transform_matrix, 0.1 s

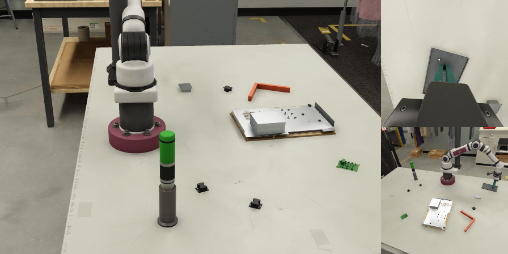R 1 494 775, 0 0 -100, 100 2 0, 7. Camera 1 -1324 1496, 11 88 -47, 99 -11 2
matrix: -0.018 1.000 -0.005 0.001 1.000 0.018 -0.002 0.494 -0.002 -0.005 -1.000 0.775; gripper: 0.007

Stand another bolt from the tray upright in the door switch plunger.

matrix: -0.019 1.000 -0.005 0.001 1.000 0.019 0.000 0.494 0.000 -0.005 -1.000 0.775; gripper: 0.003
